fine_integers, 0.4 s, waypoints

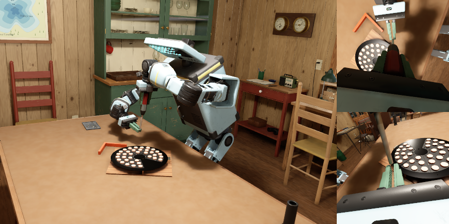R 439 8 105, -24 93 -29, 97 25 0, 7. L 428 48 281, 4 -17 -99, -100 8 -5, 32. Base. Camera 1226 1461 719, -54 -79 -29, -84 55 6
43850,841,10523,-12001,-15541,-8950,745,42817,4788,28051,20613,-22446,2295,3196,0,0,0

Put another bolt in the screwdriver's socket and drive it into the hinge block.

43901,498,10527,-12074,-15587,-8872,872,42666,5060,29732,20616,-22450,2317,0,0,1,0
